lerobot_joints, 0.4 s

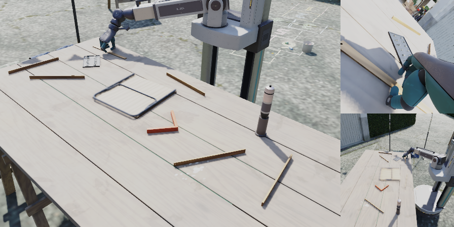R joints 56 78 110 37 -60 -74, 495 -464 7, 4 -4 -100, 100 7 3, 15, tips 17 24 104, 17 70 105, 6 37 87, -9 32 78, -18 32 70. Torso joints 581. Base. Camera 1641 1120 853, -61 -56 -56, -68 73 1
{"j1.pos": 55.6, "j2.pos": 78.5, "j3.pos": 110.4, "j4.pos": 36.9, "j5.pos": -59.6, "j6.pos": -74.0, "grip.pos": 16, "thumb_x.pos": 17.2, "thumb_y.pos": 23.8, "thumb_z.pos": 103.6, "index_x.pos": 17.4, "index_y.pos": 70.3, "index_z.pos": 105.4, "middle_x.pos": 6.5, "middle_y.pos": 36.6, "middle_z.pos": 86.7, "ring_x.pos": -8.6, "ring_y.pos": 31.5, "ring_z.pos": 78.2, "little_x.pos": -18.0, "little_y.pos": 32.0, "little_z.pos": 70.0, "t1.pos": 581.0, "forward.pos": 0.0, "left.pos": 0.0, "turn_left.pos": 0.0}

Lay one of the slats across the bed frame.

{"j1.pos": 56.3, "j2.pos": 78.2, "j3.pos": 106.8, "j4.pos": 37.2, "j5.pos": -59.8, "j6.pos": -74.8, "grip.pos": 6, "thumb_x.pos": 17.5, "thumb_y.pos": 26.5, "thumb_z.pos": 103.5, "index_x.pos": 17.4, "index_y.pos": 69.1, "index_z.pos": 105.3, "middle_x.pos": 6.5, "middle_y.pos": 36.5, "middle_z.pos": 87.2, "ring_x.pos": -8.6, "ring_y.pos": 30.9, "ring_z.pos": 77.7, "little_x.pos": -18.0, "little_y.pos": 32.6, "little_z.pos": 70.6, "t1.pos": 581.0, "forward.pos": 0.0, "left.pos": 0.0, "turn_left.pos": 0.0}
